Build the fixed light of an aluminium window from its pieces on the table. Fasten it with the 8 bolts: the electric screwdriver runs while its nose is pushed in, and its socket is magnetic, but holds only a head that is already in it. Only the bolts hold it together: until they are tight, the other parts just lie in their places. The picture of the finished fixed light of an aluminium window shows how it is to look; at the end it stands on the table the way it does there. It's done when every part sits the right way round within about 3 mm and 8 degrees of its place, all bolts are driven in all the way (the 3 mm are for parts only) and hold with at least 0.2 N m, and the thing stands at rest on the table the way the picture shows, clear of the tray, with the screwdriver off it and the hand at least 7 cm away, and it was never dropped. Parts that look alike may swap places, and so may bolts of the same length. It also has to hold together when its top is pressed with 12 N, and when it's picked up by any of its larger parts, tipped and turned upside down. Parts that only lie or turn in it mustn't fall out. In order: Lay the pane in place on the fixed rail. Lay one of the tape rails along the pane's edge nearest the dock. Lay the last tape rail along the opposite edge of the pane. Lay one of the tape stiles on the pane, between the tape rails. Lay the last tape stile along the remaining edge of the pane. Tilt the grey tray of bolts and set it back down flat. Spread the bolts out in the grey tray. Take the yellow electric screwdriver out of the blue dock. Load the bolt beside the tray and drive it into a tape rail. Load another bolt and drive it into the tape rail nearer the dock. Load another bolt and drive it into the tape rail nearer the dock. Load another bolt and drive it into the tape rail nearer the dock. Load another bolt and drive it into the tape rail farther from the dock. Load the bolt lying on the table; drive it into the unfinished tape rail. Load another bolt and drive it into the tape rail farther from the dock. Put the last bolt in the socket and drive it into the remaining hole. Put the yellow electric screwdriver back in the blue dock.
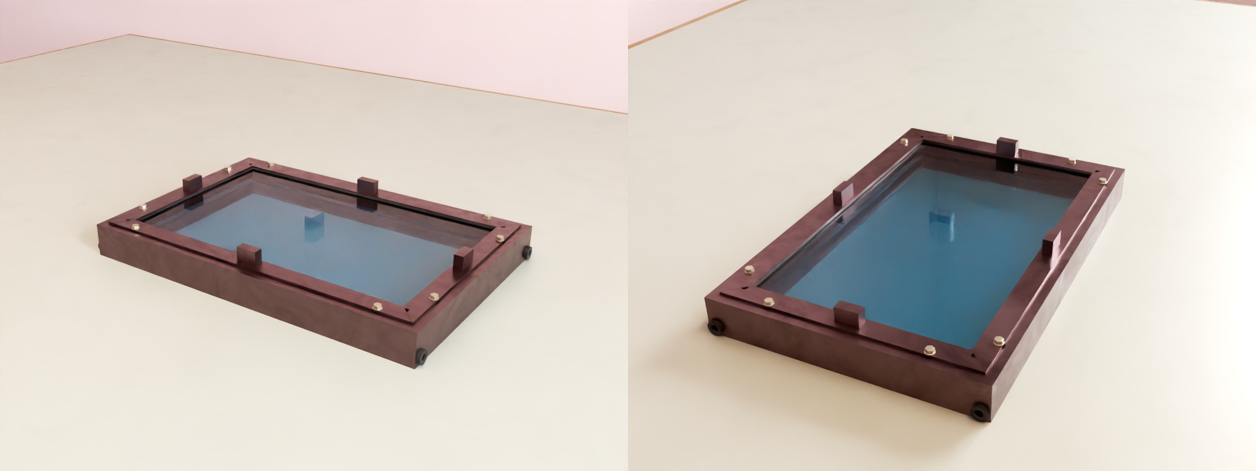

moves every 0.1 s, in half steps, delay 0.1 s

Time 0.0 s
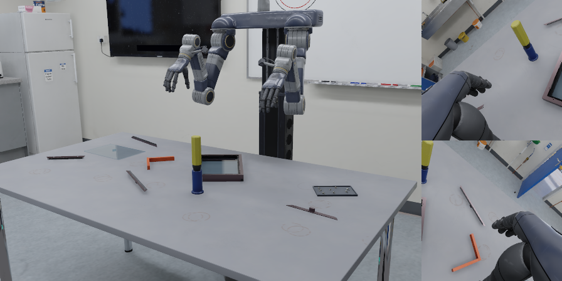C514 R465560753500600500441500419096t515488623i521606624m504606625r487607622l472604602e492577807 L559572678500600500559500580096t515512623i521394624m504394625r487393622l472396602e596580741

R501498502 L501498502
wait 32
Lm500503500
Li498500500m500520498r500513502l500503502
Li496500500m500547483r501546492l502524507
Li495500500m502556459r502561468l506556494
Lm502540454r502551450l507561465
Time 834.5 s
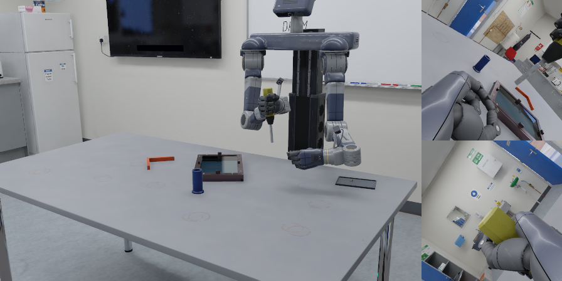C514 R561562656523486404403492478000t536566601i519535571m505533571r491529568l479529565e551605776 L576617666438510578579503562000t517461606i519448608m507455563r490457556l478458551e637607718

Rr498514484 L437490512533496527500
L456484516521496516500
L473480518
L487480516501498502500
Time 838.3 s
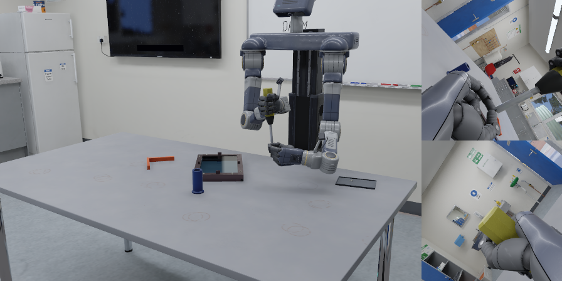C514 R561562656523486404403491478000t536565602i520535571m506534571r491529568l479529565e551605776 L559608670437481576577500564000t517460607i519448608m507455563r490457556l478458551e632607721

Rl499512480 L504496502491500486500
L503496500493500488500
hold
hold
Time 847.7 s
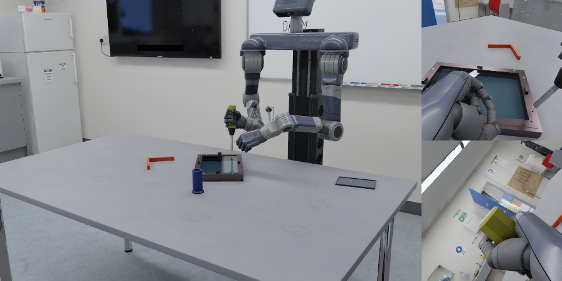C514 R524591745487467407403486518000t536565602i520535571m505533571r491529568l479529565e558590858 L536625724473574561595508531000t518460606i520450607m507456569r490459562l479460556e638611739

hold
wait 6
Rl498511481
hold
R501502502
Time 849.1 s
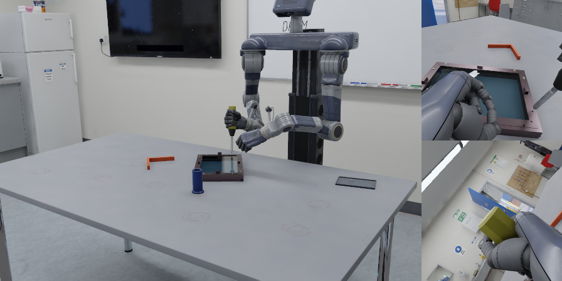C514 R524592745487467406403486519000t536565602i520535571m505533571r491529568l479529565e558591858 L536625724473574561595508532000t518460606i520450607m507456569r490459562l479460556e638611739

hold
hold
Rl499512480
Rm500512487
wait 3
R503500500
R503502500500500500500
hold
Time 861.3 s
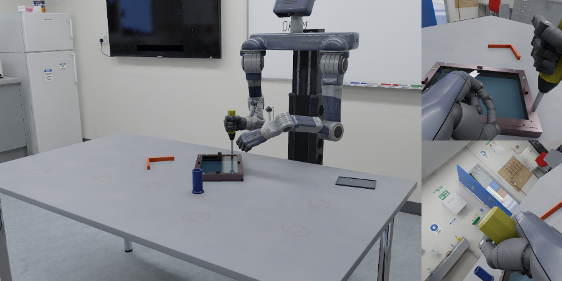C514 R523598732486495401402484514000t536565602i520535571m505533571r491529568l479529565e564595852 L536625724473574561595509532000t518460606i520450607m507456569r490459562l479460556e638611739

R500508500
hold
R501510502r498514485
hold
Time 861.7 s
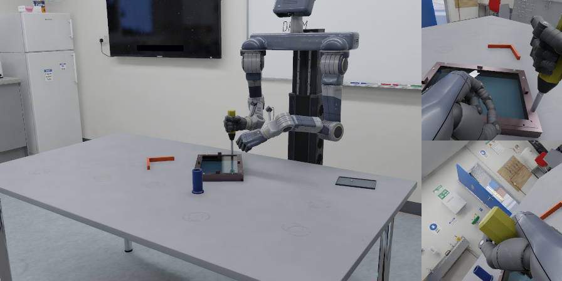C514 R523598732486496401402485514000t536565602i520535571m505533571r491529568l479529565e564595852 L536625724473574561595509532000t518460606i520450607m507456569r490459562l479460556e638611739

Rl499512481
hold
hold
hold
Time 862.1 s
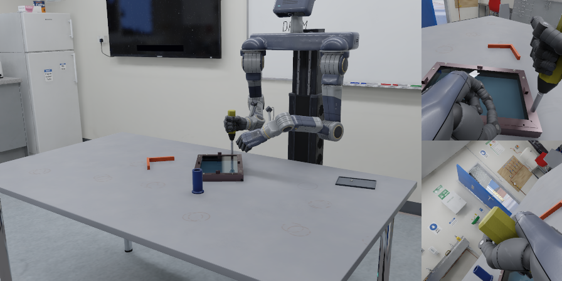C514 R523599732486496401402484514000t536565602i520535571m505533571r491529568l480529565e564595852 L536625724473574561595509532000t518460606i520450607m507456569r490459562l479460556e638611739

hold
hold
hold
hold
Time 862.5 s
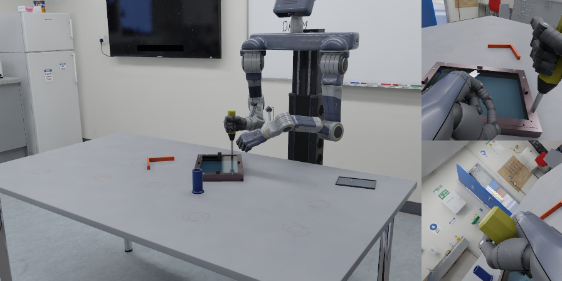C514 R523599732486496401402484514000t536565602i520535571m505533571r491529568l480529565e564595852 L536625724473574561595509532000t518460606i520450607m507456569r490459562l479460556e638611739

Rm500512487
Rl498511481
hold
hold
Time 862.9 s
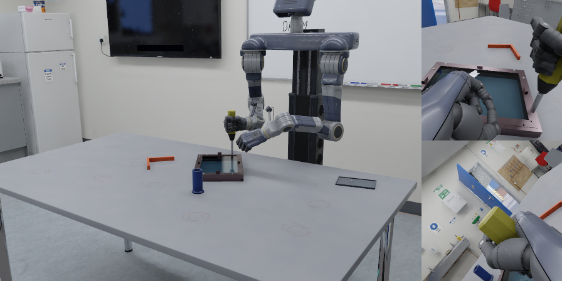C514 R523599732486496401402484514000t536565602i520535571m506533571r491529568l479529565e564595852 L536625724473574561595509531000t518460606i520450607m507456569r490459562l479460556e638611739

hold
hold
hold
hold
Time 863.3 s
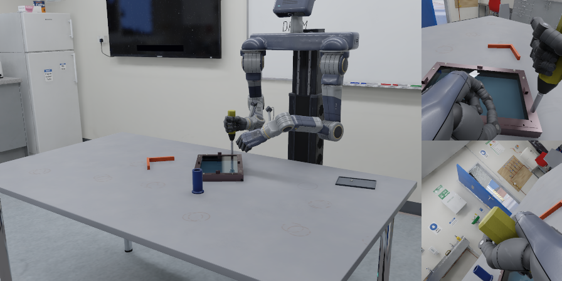C514 R523599732486496401402484514000t537565602i520535571m506533571r491529568l479529565e564595852 L536625724473574561595509532000t518460606i520450607m507456569r490459562l479460556e638611739

Rt497506497
hold
hold
hold
hold
hold
hold
hold
Rl499512481
Rt497507496
Rr498514484
hold
hold
hold
hold
hold
hold
Rt498507495i501510484
Rl498511481
hold
Rr498514485
hold
hold
hold
hold
Rt497506497
Rm499512487
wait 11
Ri502510483l499512481
hold
hold
Rt498506496
hold
hold
hold
hold
hold
Rm500512486
hold
hold
Ri502510484
hold
Rl498511481
hold
Rm500512487
hold
hold
hold
hold
hold
hold
R501504502m499512487 L507500496
R501498504 L522498489496498498500
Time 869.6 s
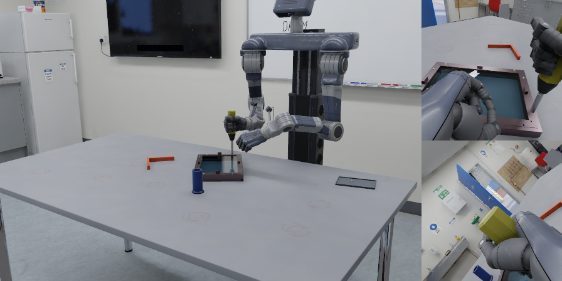C514 R523599732486496401402484514000t537565602i520535571m506533571r491529568l479529565e564595852 L537625723473574561595509532000t518460606i520450607m507456569r490459562l479460556e638611739

R502490506 L542498478492498496500
R504484502 L564496467488498495500
R508480488498496501500i501510484 L579496457485498492500
R519468463498492501500 L588496452484498490500
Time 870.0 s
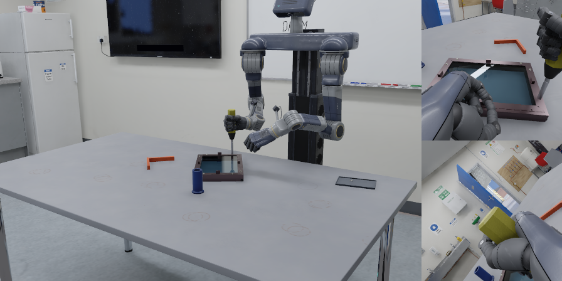C514 R523597732486495401402484514000t537565602i520535571m505533571r491529567l479529564e564594853 L547625717474579556594508533000t518460606i520450607m507456569r490459562l479460556e641611743

R527464438498490501500 L591496447482498491500
R528460421500488500500r499514485e494538440 L591496447482498491500
R530456415502486499500l499512481 L590496448484498490500
R530454412501486502500 L588496446483498489500
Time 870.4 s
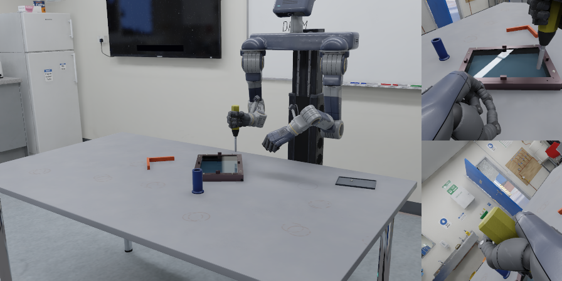C514 R529589717495494400401485506000t536565602i519535571m505533571r491529568l479529564e563600844 L567624705478587544594506534000t518460606i520450607m507456569r490459562l479460556e643611748

R530456412501486502500t497506497 L588496446483498489500
R532458413503484500500 L590496448482498491500
R536458415503484500500 L590496448482498491500
R538458415502486499500m500512487 L591498450483498489500
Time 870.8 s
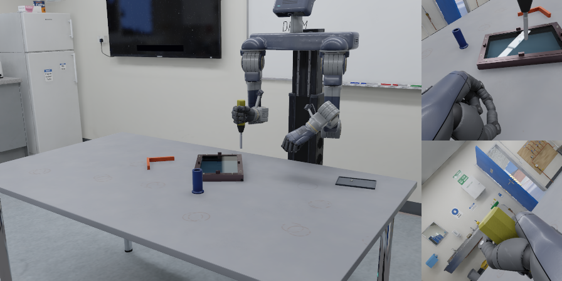C514 R537579695507494400401484494000t536565602i519535571m505533571r491529568l479529565e558610821 L588624692484594530593504536000t518460606i520450607m507456569r490459562l479460556e641611749

R540460417502486499500 L591498450483498489500
R544462416500486497500i502510484 L592496451484498490500
R548464415499488496500 L591496450482498491500t500499499i500501499
R551464418498490494500 L587498448481500490500t499501499i499498500m500500502r500500501l500500501
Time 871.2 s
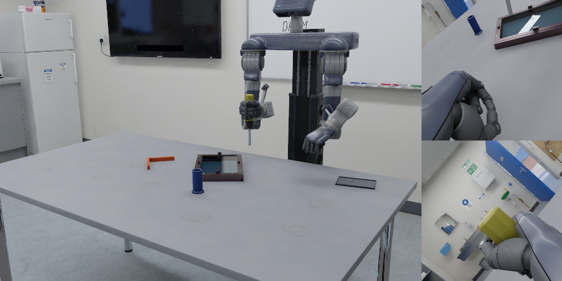C514 R545572678516492402402486485000t536565602i519535571m505533571r491529568l479529565e552611805 L606623681490598519593502537000t518460606i520450607m507456569r490459562l479460556e639611745

R555466425496490493500 L587498448483504489500t499504500i499493501m500500504r500500502l500500503
R555468435495492491500r498514485 L588500449485512489500t499505501i498491501m500500502
R548472449498494491500 L578502456489520491500i499493501m499500502r500500502
R530482470500496494500 L551502470494524492500m499500502r500500502l500500502e517492449
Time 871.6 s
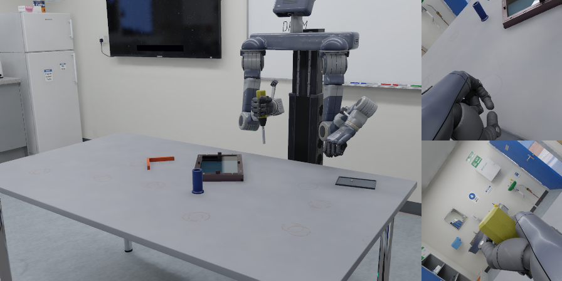C514 R556565662522487403403490480000t536565602i520535571m505533571r491529568l479529565e548608784 L625624669497600508595500532000t517463606i518443608m507456572r490459564l479460558e638611735

R514492488 L528502484498524494500t500501500e540492466
R506494495500500500500t498506496 L521504490500524494500r500501501e553492476
R508494494500498500500 L521504490500524494500r500501501e557490478
R509494492 L519506492500528494500e557488478
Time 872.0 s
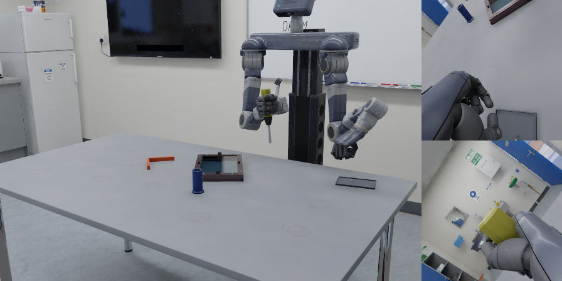C514 R560563658523486404403492478000t536565602i520535571m505533571r491529567l479529565e549605778 L633625665503600507599496513002t517465607i518441608m506456574r490459565l479461560e645609727

L512508495503538495500e568480472
R500496500502500499500 L504510499507546496500e575472465
L503512503509552495500e576462457
L501514504512560493500e570452446
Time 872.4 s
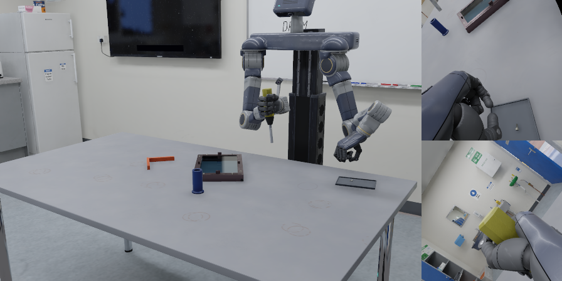C514 R561563657523486404403493478000t536565602i520535571m505533571r491529567l479529565e549605777 L635627663509599508598493483002t517465607i518440608m506456574r490460566l479461560e660605721

L500514503512564493500e562444437
L500514503512566493500e548440433
L501514504512566493500e531440432
L500514506512566493500e516440432
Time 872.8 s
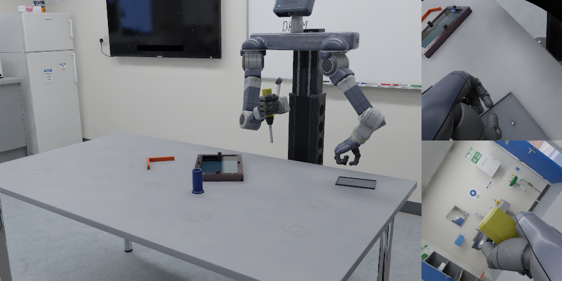C514 R561563657523486404403493478000t536565602i520535571m505533571r491529567l479529565e549605777 L636631663520597511578491438002t517465607i518440608m506456574r490460566l479461560e673593708

L500516506513566494500e501442433
L500516503513564494500e490444435
Rl498511481 L500518503510562494500e482450442
L500524503510556494500e476454450
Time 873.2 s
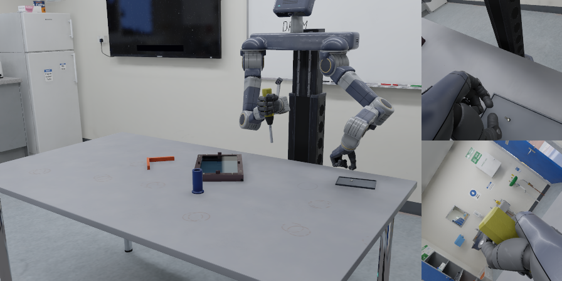C514 R560563657523486404403493478000t536565602i520535571m505533571r491529567l479529564e549605777 L637635664530595508538495408002t517465607i518440608m506456574r490460566l479461560e674581694

L500530503507540496500e475464461
R501498504 L500532503503518497500e482478476
L500526503
hold
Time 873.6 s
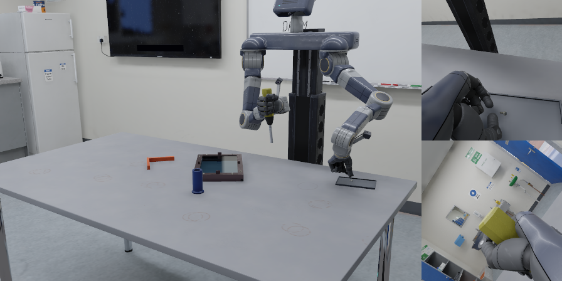C514 R561563657523486404403493478000t536565602i520535571m505533571r491529567l479529564e549605777 L637642664535594504514499401002t517465607i518440608m506456574r490460566l479461560e670573686

hold
hold
Rl499512481
hold
hold
Ri503510484
hold
hold
hold
Ri502510484
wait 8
Rr499514486
hold
hold
Ri501510484
hold
Rr498514485
hold
hold
hold
L503502503498502501500e500492494
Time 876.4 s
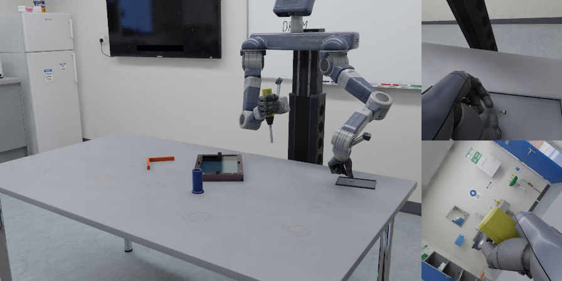C514 R561563657523486404403493478000t536565602i519535571m505533571r491529568l479529565e549605777 L637642663534594504515499401002t517465607i518440608m506456574r490460566l479461560e670573686

L514512507498508501500e505486493
L521520509500512500500e506486495
Ri502510484 L516522507500508500500
L508518504
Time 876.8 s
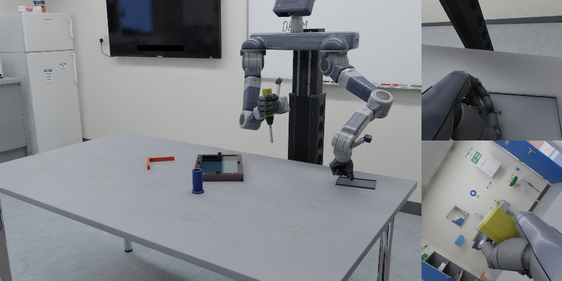C514 R561563657523486404403493478000t536565602i519535571m505533571r491529568l479529565e549605777 L639645664534594502510499400002t517465607i518440608m506456574r490460566l479461560e671571685

L503508503
hold
hold
Rl498511480
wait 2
L498500504
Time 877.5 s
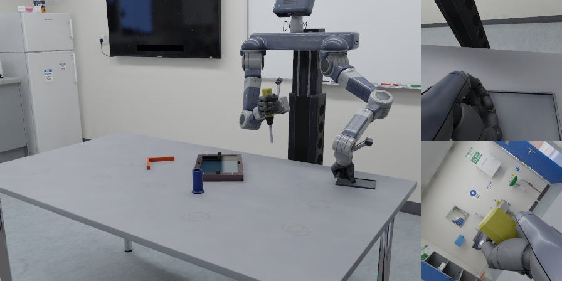C514 R561563657523486404403493478000t536565602i520535571m505533571r491529568l479529564e549605777 L640648664534594502509499400002t517465606i518441608m506456574r490460566l479461560e671572685

L498502504
hold
Rl499512480
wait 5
Lt500501500
hold
Le494532518
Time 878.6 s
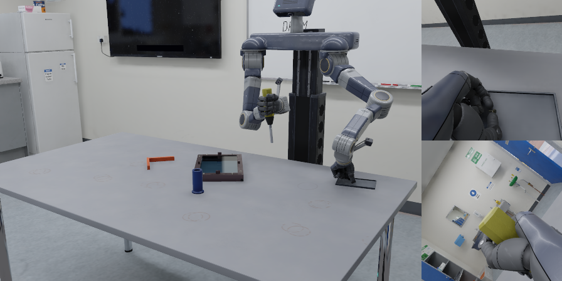C514 R561563657523486404403493478000t536565602i520535571m505533571r491529568l479529564e549605777 L640648664534594502509499400002t517465606i518441608m506456574r490460566l479461560e671572685

Lt500499500i500502500
Lt500495500i500505500
hold
L500500503i500505500
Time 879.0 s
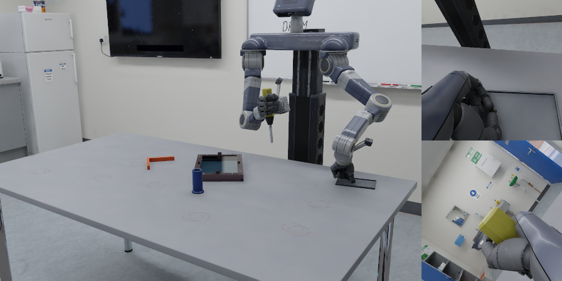C514 R561563657523486404403493478000t536565602i520535571m505533571r491529568l479529564e549605777 L640648665534594502509499400000t517463606i519444608m506456574r490460566l479461560e670576688

Li501504500
Li500504500
Lt500497500
Lt500501500i500501500
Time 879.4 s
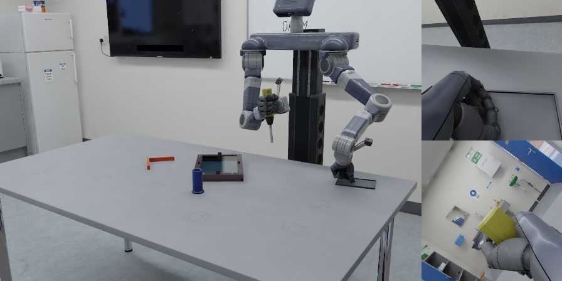C514 R561563657523486404403493478000t536565602i520535571m505533571r491529568l479529564e549605777 L640648665534594502509499400000t517461606i519448608m506457574r490460566l479461560e670576688

Lt500500499m500500499r500500499l500500499
Lm500500498r500500498l500500498e493520514
Lt500499500
Lt500497499i500502499m500500498r500499498l500500498
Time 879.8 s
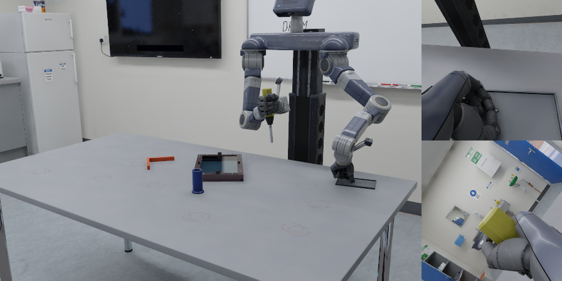C514 R561563657523486404403493478000t536565602i520535571m505533571r491529568l479529564e549605777 L640648665534594502509499400000t517461606i519448608m506457572r490460565l479460558e670578689

L500500503499502498500t501495498i501504498m500500497r500500497l500500498
Rr498514484 L500498503t501494498l501499498
L501490502m500500497r500500497l501499498
L501480502i501505497m500500497r500500497l501499498e509484492
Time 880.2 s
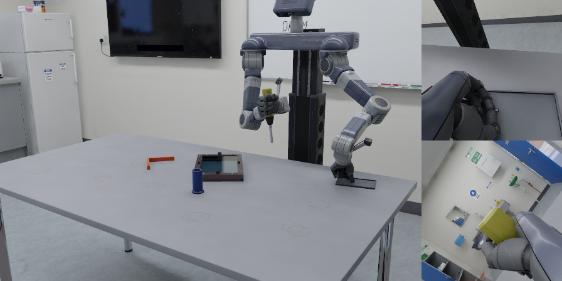C514 R561563657523486404403493478000t536565602i520535571m505533571r491529567l479529564e549605777 L640648665534594502508499400000t518460606i520448608m506457569r490460562l479460556e669578689

L500472503m500500497l500500498e511472485
L500474503m500500497r500499497l500500498e511470485
Rl499512481 L500484503m500500497l500500498
Ll500499498
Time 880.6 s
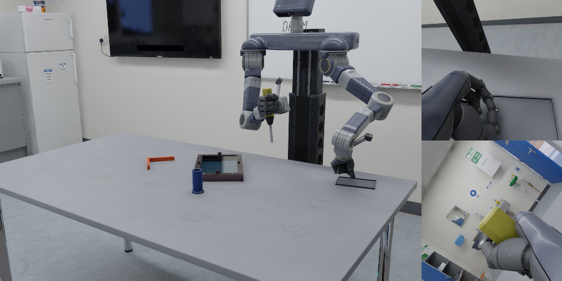C514 R561563657523486404403493478000t536565602i520535571m505533571r491529567l479529564e549605777 L640643664534594501508498400000t518460606i520448608m506456566r490459558l479459553e672574687

Rr498514485 Lm500499498r499499498l500499498
L500498503
Rl498511481 Lr499499499
Lm500499499r500499499
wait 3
Lt501495497
L500496503498496501500
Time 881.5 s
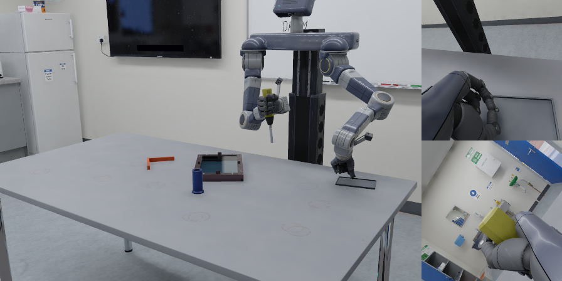C514 R561563657523486404403493478000t536565602i520535571m505533571r491529567l479529564e549605777 L640643664534594501508499400000t518460606i520448608m506455563r490457556l478458551e672573687

Rl499512481 L498492501497484503500e507490499
L497488503494470502500
L496484501493458504500i500505497
Rr499514485 L494480502490446506500
